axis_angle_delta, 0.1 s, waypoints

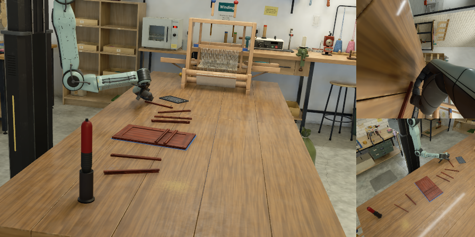R 371 389 15, 34 68 -65, -89 45 0, 0, tips 22 47 128, 25 66 130, 8 52 81, -13 50 73. Base. Camera 1140 -1741 566, -26 93 -28, 96 29 7

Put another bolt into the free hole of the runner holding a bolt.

position: -0.1 -0.2 0.1; rotation: 0.88 -0.47 0.00 4.3; thumb: 0.1 0.2 -0.1; index: 0.0 -0.2 -0.1; middle: 0.0 0.0 0.1; ring: 0.0 0.0 0.0
base: 0.1 0.0 0.0
